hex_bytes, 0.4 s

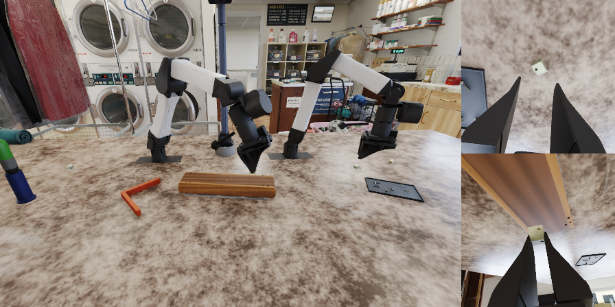R 65 314 581, 45 88 -15, 30 1 95, 15. L 512 344 750, 1 100 0, 45 -1 89, 40. Camera 1167, 0 41 91, 100 1 0

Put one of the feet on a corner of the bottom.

6D09889217137DD663EF280080180080080080077A
